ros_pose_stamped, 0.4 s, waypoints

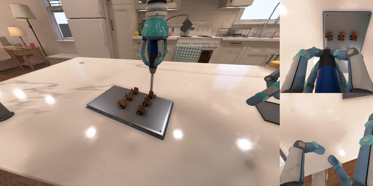R 350 -301 129, 0 0 -100, -98 -20 0, 14, tips 0 -14 112, 95 0 110, 0 14 111, -96 0 109. L 515 -13 164, -2 -2 -100, -91 -41 2, 23, tips 0 20 121, 17 0 122, 0 -17 122, -19 0 122. Base. Camera 166 7 261, 83 7 -56, 8 -100 0
right_pose: {position: {x: 0.3501, y: -0.3013, z: 0.1292}, orientation: {x: -0.775, y: 0.631, z: -0.001, w: 0.001}}
right_gripper: {position: 0.0138}
right_thumb: {thumb_x: 0.0000, thumb_y: -0.0137, thumb_z: 0.1115}
right_index: {index_x: 0.0949, index_y: 0.0000, index_z: 0.1098}
right_middle: {middle_x: 0.0000, middle_y: 0.0136, middle_z: 0.1110}
right_ring: {ring_x: -0.0960, ring_y: 0.0000, ring_z: 0.1088}
left_pose: {position: {x: 0.5153, y: -0.0133, z: 0.1636}, orientation: {x: 0.838, y: -0.545, z: -0.004, w: 0.011}}
left_gripper: {position: 0.0235}
left_thumb: {thumb_x: 0.0000, thumb_y: 0.0197, thumb_z: 0.1212}
left_index: {index_x: 0.0175, index_y: 0.0000, index_z: 0.1218}
left_middle: {middle_x: 0.0000, middle_y: -0.0171, middle_z: 0.1218}
left_ring: {ring_x: -0.0194, ring_y: 0.0000, ring_z: 0.1218}
base: {forward: 0.0000, left: 0.0000, turn_left: 0.000}

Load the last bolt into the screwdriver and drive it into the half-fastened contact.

right_pose: {position: {x: 0.3500, y: -0.3003, z: 0.1292}, orientation: {x: -0.775, y: 0.631, z: -0.002, w: 0.001}}
right_gripper: {position: 0.0135}
right_thumb: {thumb_x: 0.0000, thumb_y: -0.0136, thumb_z: 0.1115}
right_index: {index_x: 0.0970, index_y: 0.0000, index_z: 0.1077}
right_middle: {middle_x: 0.0000, middle_y: 0.0128, middle_z: 0.1105}
right_ring: {ring_x: -0.0964, ring_y: 0.0000, ring_z: 0.1087}
left_pose: {position: {x: 0.5188, y: -0.0070, z: 0.1616}, orientation: {x: 0.838, y: -0.545, z: 0.001, w: 0.035}}
left_gripper: {position: 0.0092}
left_thumb: {thumb_x: 0.0000, thumb_y: -0.0074, thumb_z: 0.1026}
left_index: {index_x: -0.0215, index_y: -0.0020, index_z: 0.0878}
left_middle: {middle_x: 0.0010, middle_y: 0.0229, middle_z: 0.0873}
left_ring: {ring_x: 0.0206, ring_y: -0.0020, ring_z: 0.0878}
base: {forward: 0.0002, left: 0.0000, turn_left: -0.001}
